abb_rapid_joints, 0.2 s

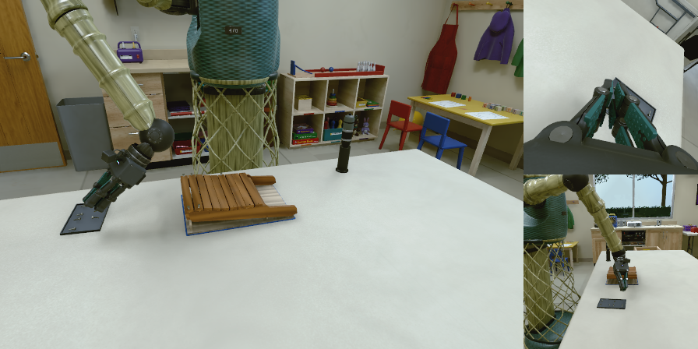R joints 99 28 31 101 57 77 -34, 734 -359 83, 29 -69 -67, -86 -49 13, 6. Torso joints 797. Base. Camera 1463 4 517, -89 8 -45, 8 100 2
MoveAbsJ [99.3,27.9,31.3,101.3,56.6,76.9,-34.2], vmax, fine, tool0;
g_MoveTo 6.3;
Set_torso [797.2];
Set_base [0.0,0.0,0.0];

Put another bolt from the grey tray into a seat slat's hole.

MoveAbsJ [100.5,25.6,34.8,98.8,68.5,74.7,-51.9], vmax, fine, tool0;
g_MoveTo 0.0;
Set_torso [795.7];
